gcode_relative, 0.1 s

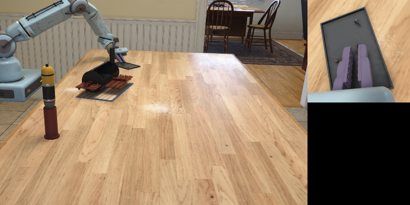R 590 291 25, 57 -61 -55, -73 -68 0, 10. Base. Camera 844 -1648 488, -3 94 -34, 100 4 3

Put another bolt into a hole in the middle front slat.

G91 G1 X1.3 Y-0.8 Z-2.1
